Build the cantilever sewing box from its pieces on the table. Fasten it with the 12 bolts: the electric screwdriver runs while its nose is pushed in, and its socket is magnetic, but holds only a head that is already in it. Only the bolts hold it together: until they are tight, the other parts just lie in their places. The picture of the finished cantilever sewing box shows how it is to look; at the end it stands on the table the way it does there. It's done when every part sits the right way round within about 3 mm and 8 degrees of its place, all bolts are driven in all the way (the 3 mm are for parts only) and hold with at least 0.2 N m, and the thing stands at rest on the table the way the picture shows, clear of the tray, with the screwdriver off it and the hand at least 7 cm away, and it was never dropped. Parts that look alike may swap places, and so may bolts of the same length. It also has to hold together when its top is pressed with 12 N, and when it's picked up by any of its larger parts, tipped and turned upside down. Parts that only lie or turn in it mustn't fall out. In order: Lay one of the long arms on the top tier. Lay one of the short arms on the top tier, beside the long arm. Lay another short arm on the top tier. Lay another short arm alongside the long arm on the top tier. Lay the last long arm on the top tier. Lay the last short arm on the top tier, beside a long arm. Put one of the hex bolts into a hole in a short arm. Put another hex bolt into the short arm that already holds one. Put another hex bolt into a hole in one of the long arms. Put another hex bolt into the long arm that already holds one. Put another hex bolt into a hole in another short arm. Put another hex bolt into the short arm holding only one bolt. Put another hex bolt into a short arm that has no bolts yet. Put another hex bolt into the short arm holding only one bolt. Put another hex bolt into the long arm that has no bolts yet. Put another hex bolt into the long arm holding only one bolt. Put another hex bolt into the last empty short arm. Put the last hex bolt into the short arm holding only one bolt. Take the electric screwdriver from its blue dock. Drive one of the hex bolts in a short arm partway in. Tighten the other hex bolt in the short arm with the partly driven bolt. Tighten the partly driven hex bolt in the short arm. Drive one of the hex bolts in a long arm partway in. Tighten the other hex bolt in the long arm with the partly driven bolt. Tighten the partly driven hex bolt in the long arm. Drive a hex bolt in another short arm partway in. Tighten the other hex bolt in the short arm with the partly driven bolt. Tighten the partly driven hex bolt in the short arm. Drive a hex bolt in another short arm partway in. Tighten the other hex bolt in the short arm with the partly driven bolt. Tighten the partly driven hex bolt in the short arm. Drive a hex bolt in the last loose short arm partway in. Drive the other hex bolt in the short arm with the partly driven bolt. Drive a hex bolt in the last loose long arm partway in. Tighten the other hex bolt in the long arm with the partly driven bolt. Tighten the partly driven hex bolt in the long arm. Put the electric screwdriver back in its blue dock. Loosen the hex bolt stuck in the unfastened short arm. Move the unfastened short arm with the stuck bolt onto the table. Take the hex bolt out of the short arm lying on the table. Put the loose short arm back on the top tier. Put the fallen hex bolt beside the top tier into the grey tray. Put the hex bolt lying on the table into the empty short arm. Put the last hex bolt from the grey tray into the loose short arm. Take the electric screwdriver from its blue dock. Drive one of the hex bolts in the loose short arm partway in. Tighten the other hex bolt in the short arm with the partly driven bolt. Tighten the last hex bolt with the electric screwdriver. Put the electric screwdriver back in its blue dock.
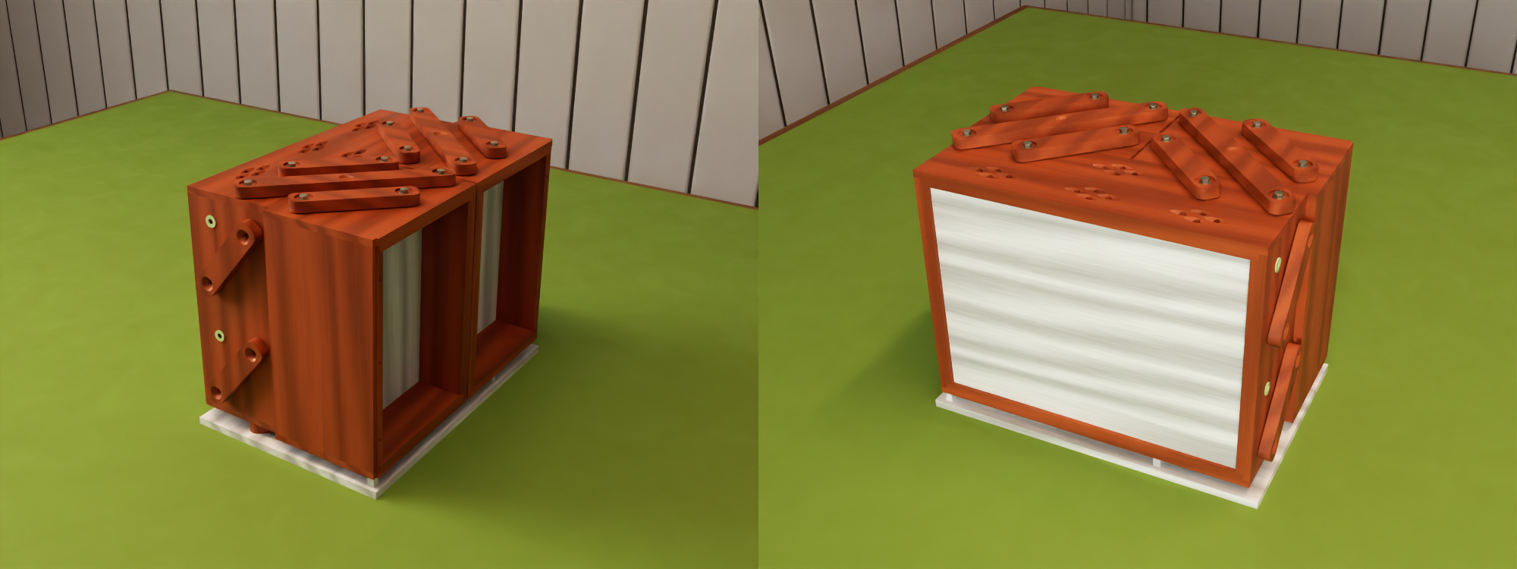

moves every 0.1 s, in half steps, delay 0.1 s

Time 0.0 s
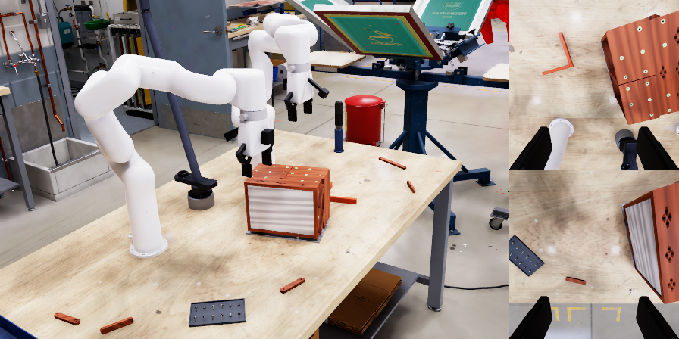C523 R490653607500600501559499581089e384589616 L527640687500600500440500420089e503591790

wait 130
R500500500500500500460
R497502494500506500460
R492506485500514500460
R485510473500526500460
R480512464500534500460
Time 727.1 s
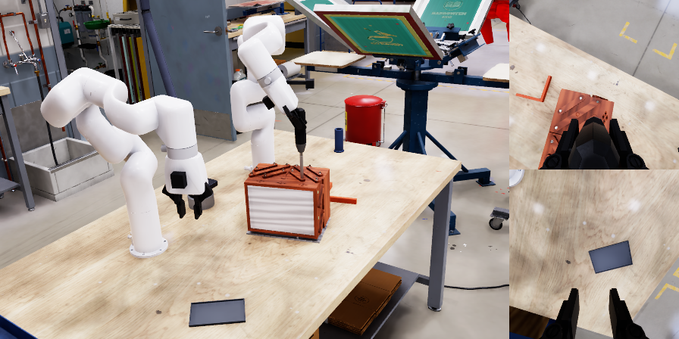C523 R447658557501600500598500478034e363594624 L524631641550586495487501401035e493588751

hold
hold
L500492500
L500482500
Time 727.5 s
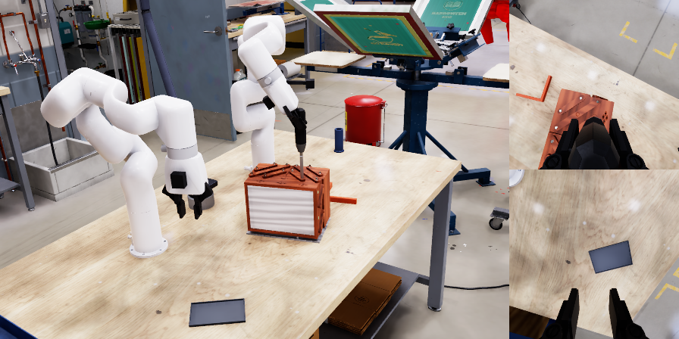C523 R447658557501600500598500478034e363594624 L524631641550586495487501401035e493588751

L498470502
L493464509500506500500
L488474521502514500500
L485478536500524498500
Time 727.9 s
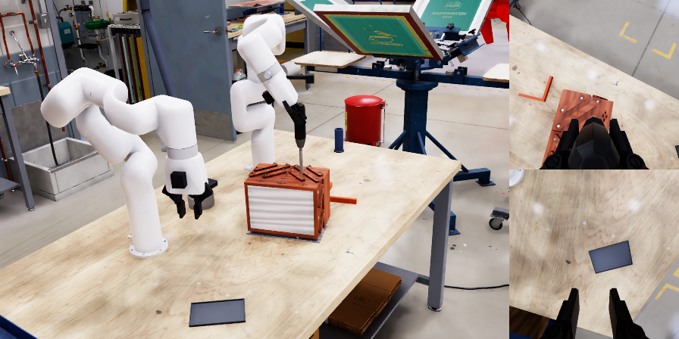C523 R447658557500600500598500478034e363594624 L524627642550587494486501401035e493588752

L482486548500530500500e466494584
L477492552500534500500
L481496550500532500500
L486498538498526500500
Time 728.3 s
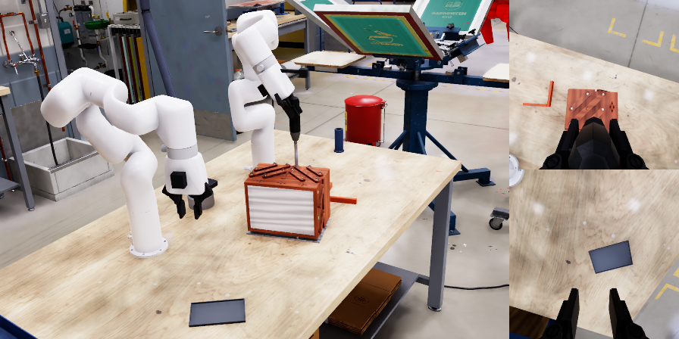C523 R446658557500600500598500478034e363594624 L520624651548586485467502406035e486587766

L490500525500516500500
L495498513
L498496504500502500500
hold
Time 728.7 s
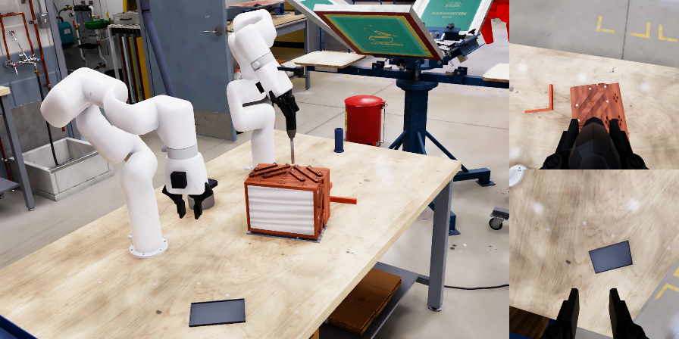C523 R447658557500600500598500478034e363594624 L518624656546586478455501411035e483588776

L500498500
hold
hold
hold
hold
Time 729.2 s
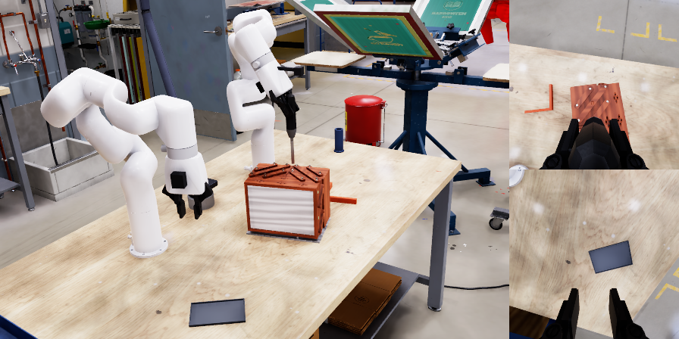C523 R447658557501600500598500478034e363594624 L518624656546586478455501411035e483588776

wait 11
L498502500
L496508500
L494514501
L494516501
L496514500
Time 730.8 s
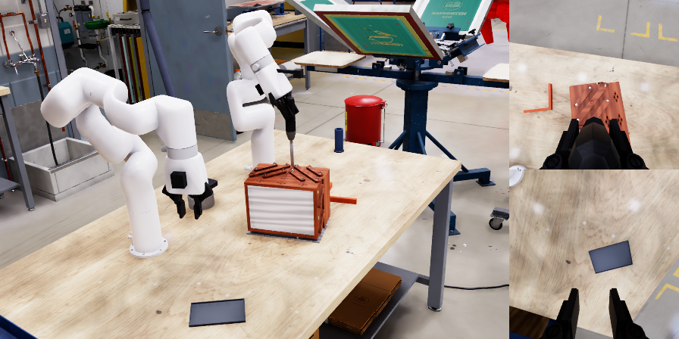C523 R447658557501600500598500478034e363594624 L517626656546586478455501411035e483588776

L498514502
L498508500
L500508500
L500506500
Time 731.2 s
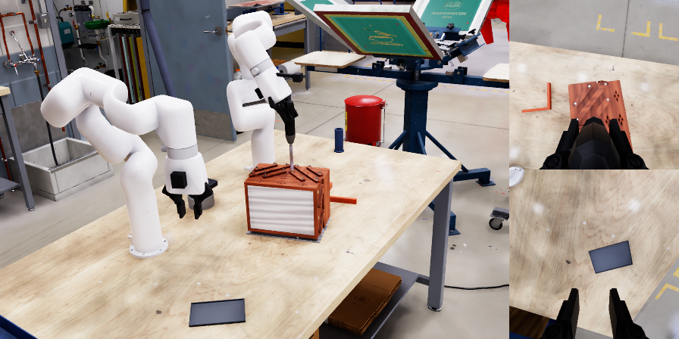C523 R447658557501600500598500478034e363594624 L517629656546586478455501411035e483588777

hold
L500502500
L500502500
L500504500
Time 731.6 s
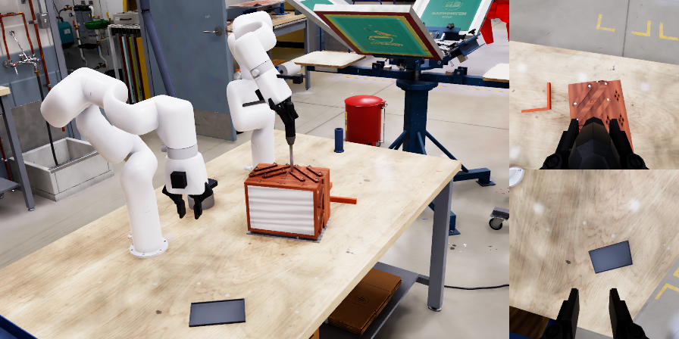C523 R447658557501600500598500478034e363594624 L517630656546586478455501411035e483588777

L500506500
hold
hold
hold
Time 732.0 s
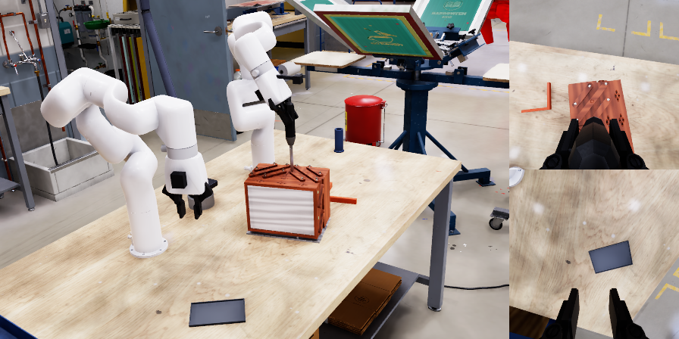C523 R447658557501600500598500478034e363594624 L517630656546586478455501411035e483588777

L500504500
hold
hold
L500504500
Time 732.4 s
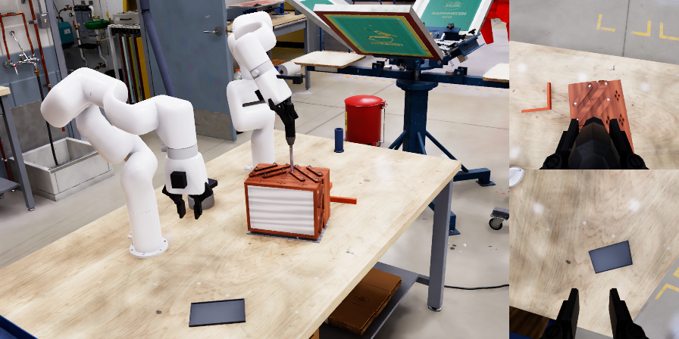C523 R447658557501600500598500478034e363594624 L517630657546586478455501411035e483588777

L500502500
hold
hold
hold
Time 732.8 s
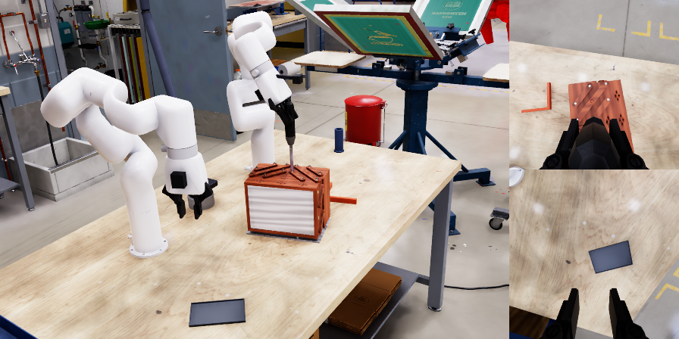C523 R447658557501600500598500478034e363594624 L517630657546586478455501411035e483588777

hold
hold
hold
Le512498501
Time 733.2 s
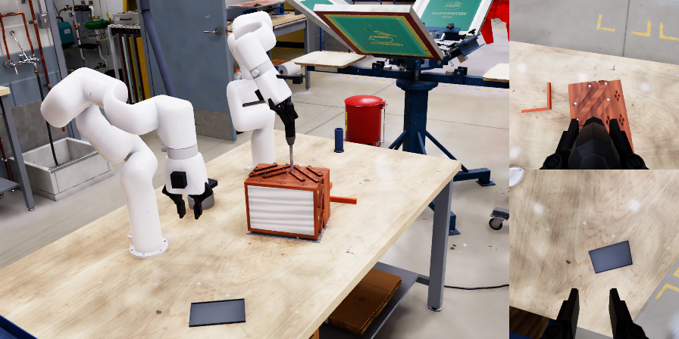C523 R447658557501600500598500478034e363594624 L517630657546586478455501411035e483588777

hold
hold
hold
hold
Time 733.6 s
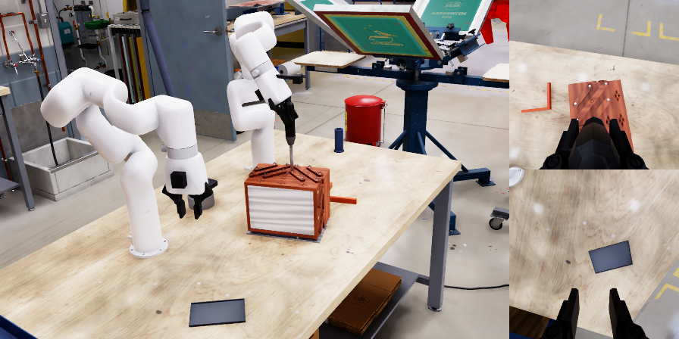C523 R447658557501600500598500478034e363594624 L517630657546586478455501411035e484588777

hold
hold
hold
L500500500
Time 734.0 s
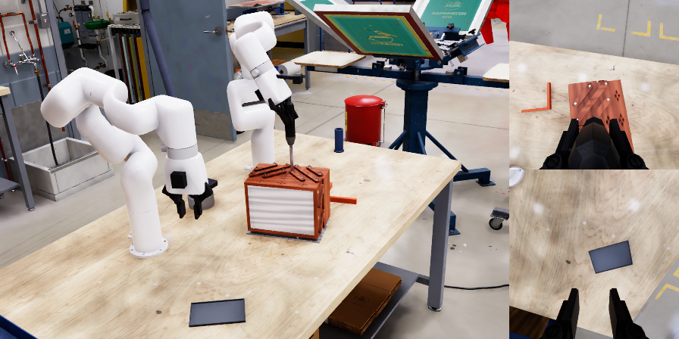C523 R447658557501600500598500478034e363594624 L517630657546586478455501411035e484588777

hold
hold
hold
hold
hold
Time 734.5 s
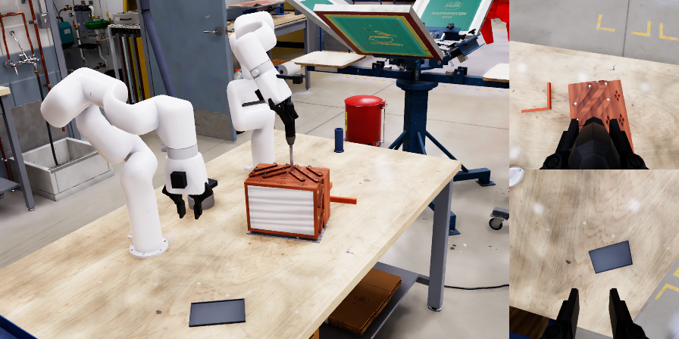C523 R447658557501600500598500478034e363594624 L517630657546586478455501411035e484588777

hold
L500502500
L500508502
L500514504
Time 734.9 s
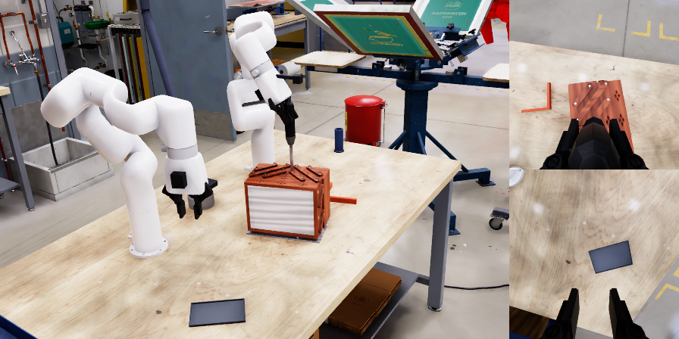C523 R447658557501600500598500478034e363594624 L517630657546586478455501411035e484588777

L500516504
L502514504
L502514502
hold
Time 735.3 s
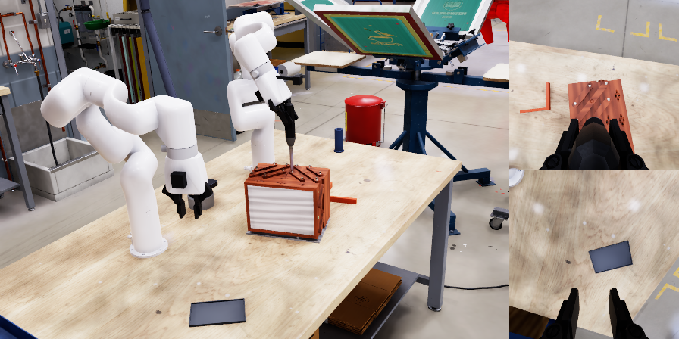C523 R447658557501600500598500478034e363594624 L517631657546586477455500411035e484588778

hold
L500512502
hold
L500512502
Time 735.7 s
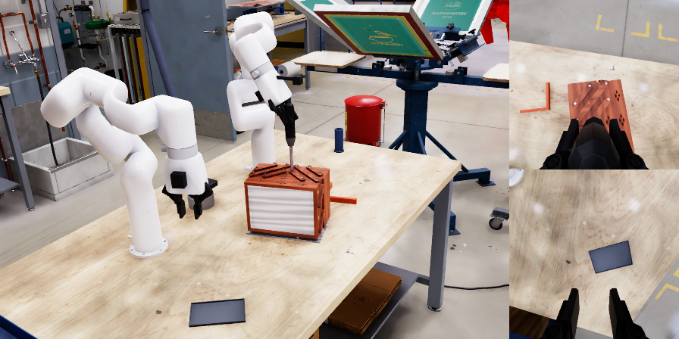C523 R447658557501600500598500478034e363594624 L517631657546586477455500411035e484588778

hold
hold
hold
hold
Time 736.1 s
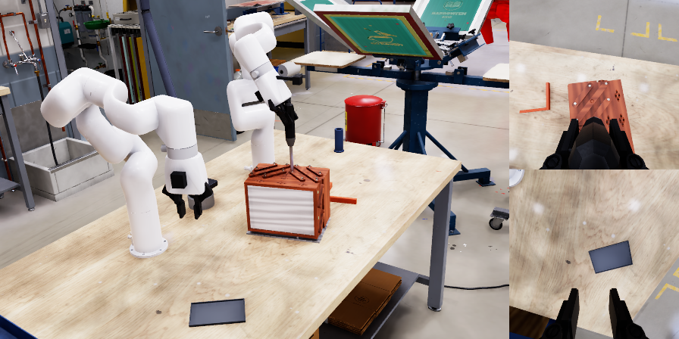C523 R447658557501600500598500478034e363594624 L517631657546586477455500411035e484588778

L502508500
L502502498
L502498498
hold
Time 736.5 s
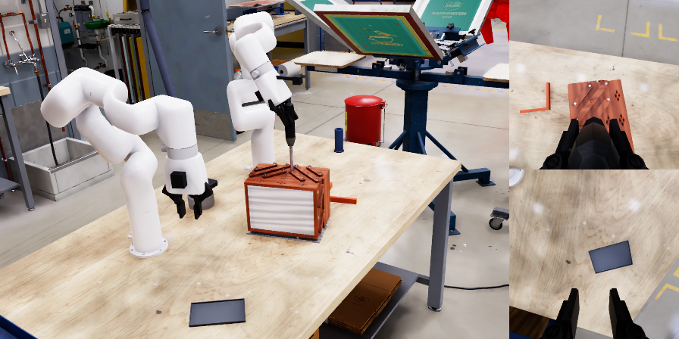C523 R447658557501600500598500478034e363594624 L517631657546586477455501411035e484588778

L500502500
L500502500
hold
hold
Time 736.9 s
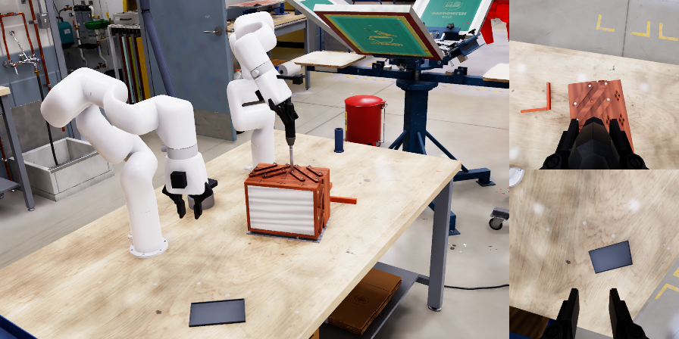C523 R447658557501600500598500478034e363594624 L517631657546586478455501411035e484588777

hold
hold
hold
L500508502
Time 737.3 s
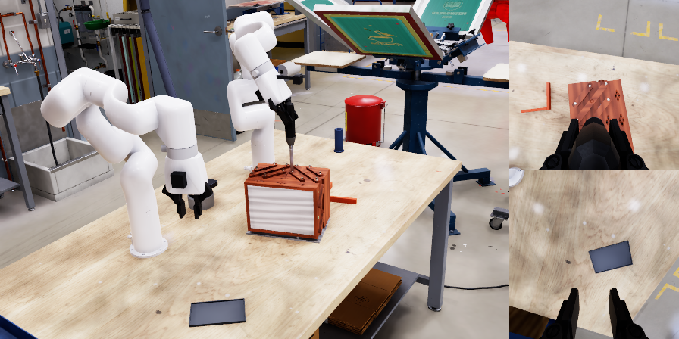C523 R447658557501600500598500478034e363594624 L517631657546586478455501411035e484588777

L500514502
L500516502
L500514502
hold
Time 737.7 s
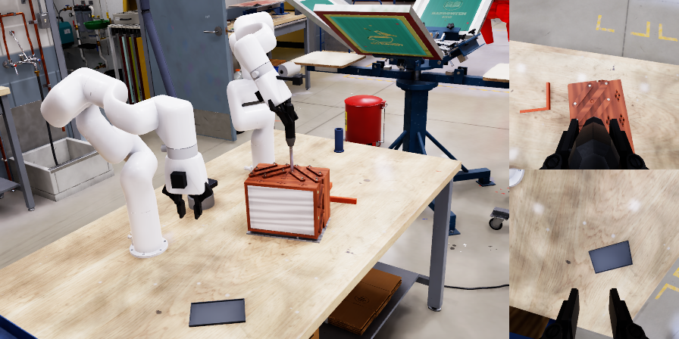C523 R447658557501600500598500478034e363594624 L517631657546586477455501411035e484588778

hold
L502512502
hold
L502512502
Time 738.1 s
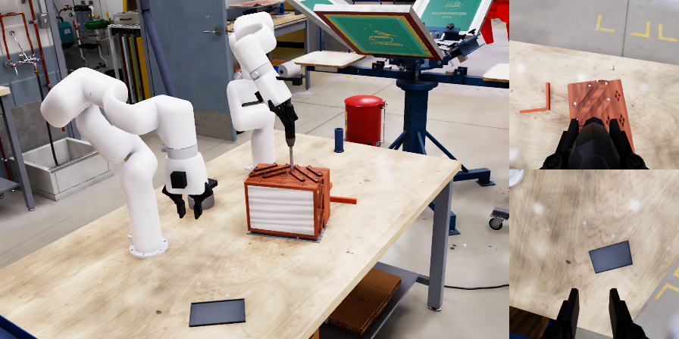C523 R447658557501600500598500478034e363594624 L517632657546586477455500411035e484588778

hold
hold
hold
L500512502
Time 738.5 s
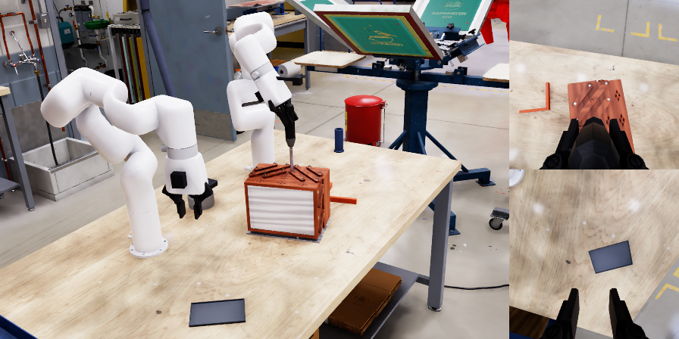C523 R447658557501600500598500478034e363594624 L517632657546586477455500411035e484588778

hold
hold
hold
L502512502
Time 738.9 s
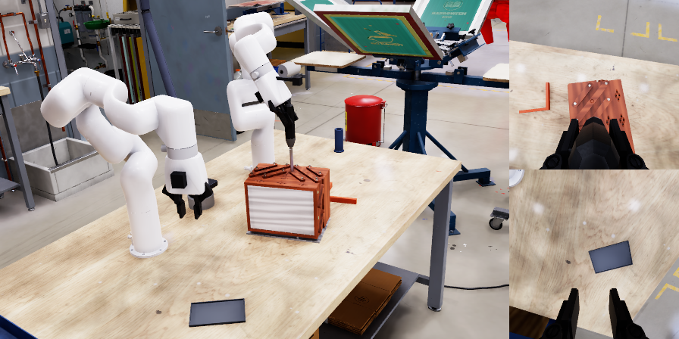C523 R447658557501600500598500478034e363594624 L517632657546586477455500411035e484588778

hold
hold
hold
hold
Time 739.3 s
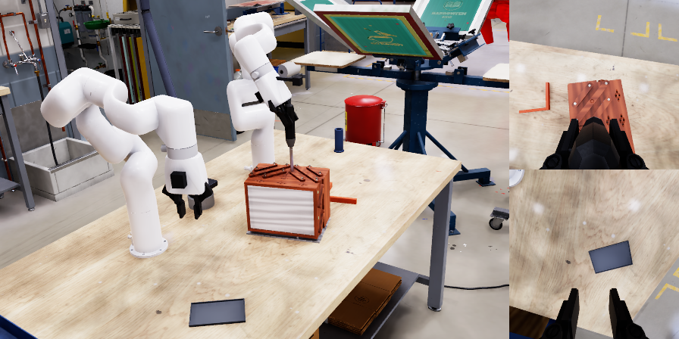C523 R447658557501600500598500478034e363594624 L517632657546586477455500411035e484588778

L502512500
hold
hold
L500512502
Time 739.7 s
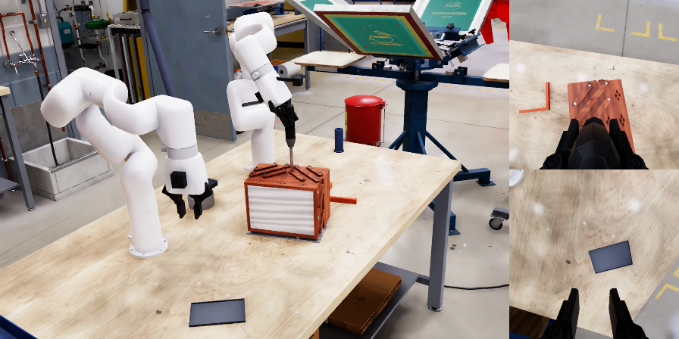C523 R447658557501600500598500478034e363594624 L517632657546586477455500411035e484588778

hold
hold
L502512502
hold
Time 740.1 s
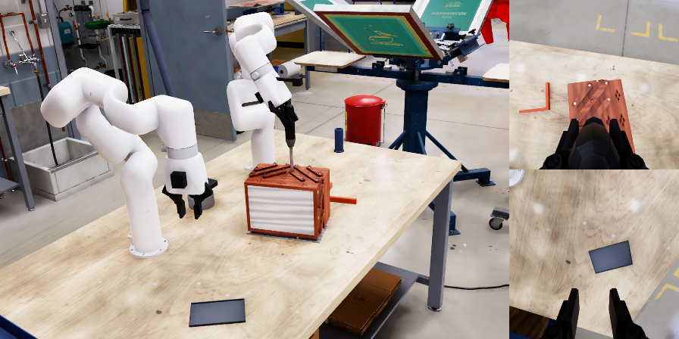C523 R447658557501600500598500478034e363594624 L517632657546586477455500411035e484588778

hold
L500512502
hold
hold
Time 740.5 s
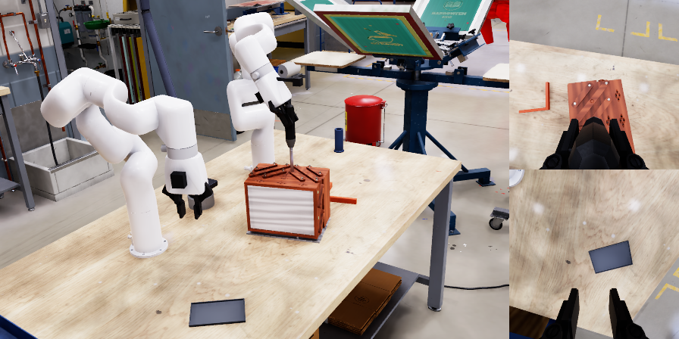C523 R447658557501600500598500478034e363594624 L517632657546586477455500411035e484588778

hold
L502512502
hold
hold
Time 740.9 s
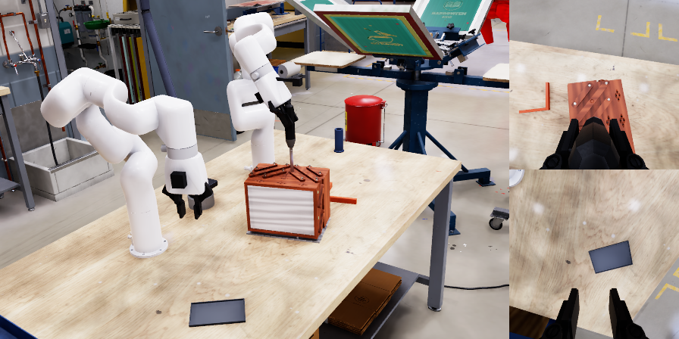C523 R447658557501600500598500478034e363594624 L517632657546586477455500411035e484588778

hold
L502508500
L502500500
L502496498
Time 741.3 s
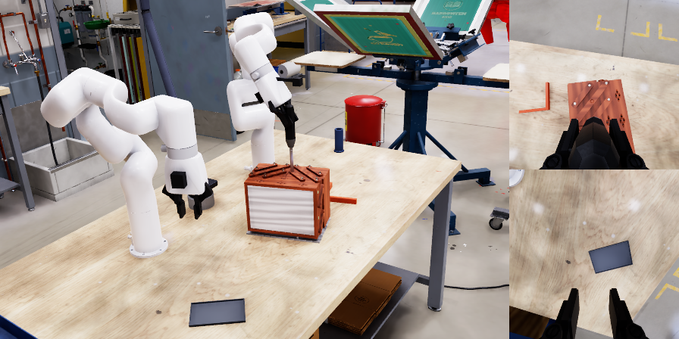C523 R447658557501600500598500478034e363594624 L517632657546586477455500411035e484588778

L500496498
L500498498
hold
hold
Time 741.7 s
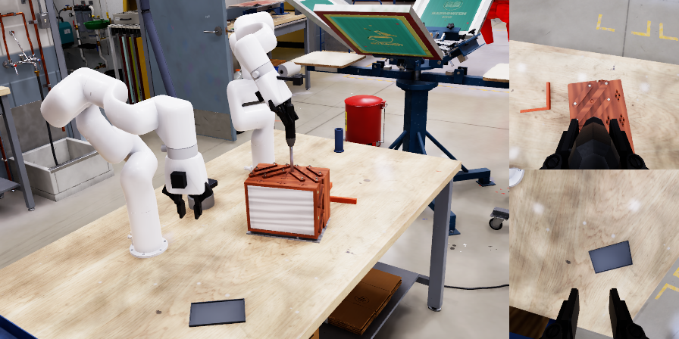C523 R447658557501600500598500478034e363594624 L517631657546586478455501411035e484588777

hold
hold
hold
L500498500
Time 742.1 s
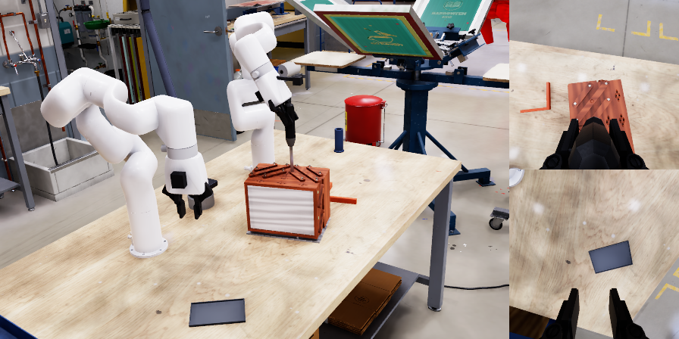C523 R447658557501600500598500478034e363594624 L517631657546586478455501411035e484588777

L500488500
L502476498
L505462489
L510460479
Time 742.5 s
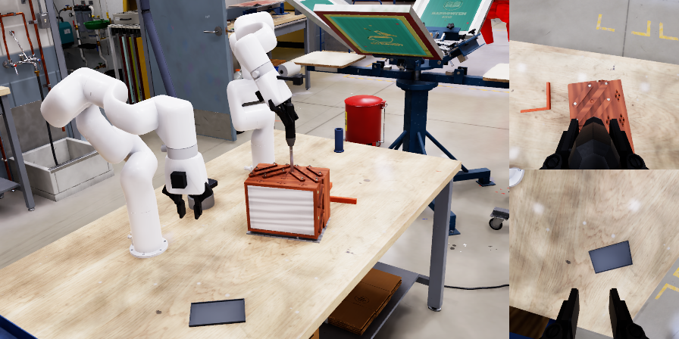C523 R447658557501600500598500478034e363594624 L517630657546586478455501411035e484588777

L522474456
L532480433
L534490430
L525496447
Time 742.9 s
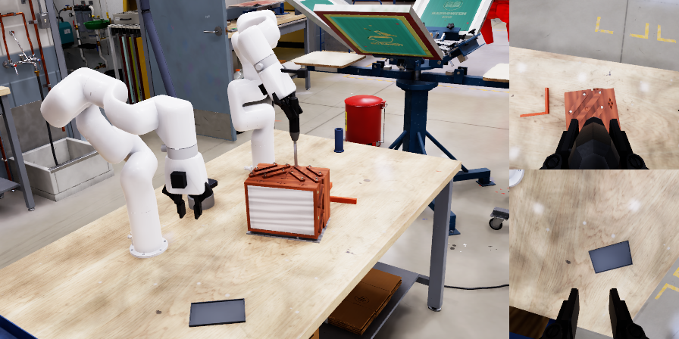C523 R447658557501600500598500478034e363594624 L521624648545586478455501411035e487587768

L513496471
hold
L500498498
hold
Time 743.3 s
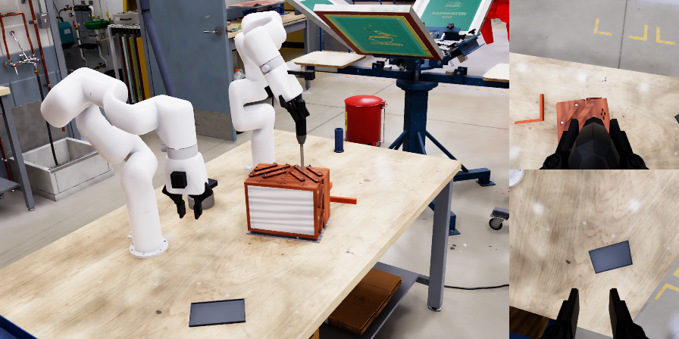C523 R447658557501600500598500478034e363594624 L525624641546586478455501411035e490587760

hold
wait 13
L498500500
L498508502
L496516502
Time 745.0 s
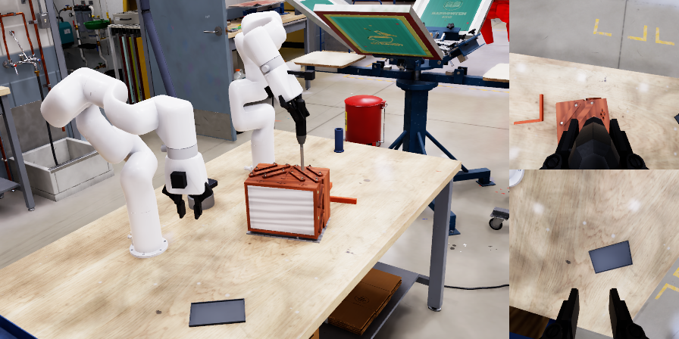C523 R447658557501600500598500478034e363594624 L525624641546586478455501411035e490587760

L496520504
L498518502
L498514502
L500512500
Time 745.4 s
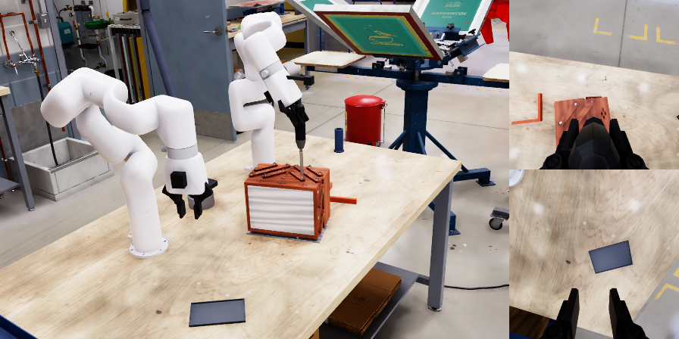C523 R447658557501600500598500478034e363594624 L524628641546586478455501411035e490586762

L500510502
L500506500
L500504500
L500502500
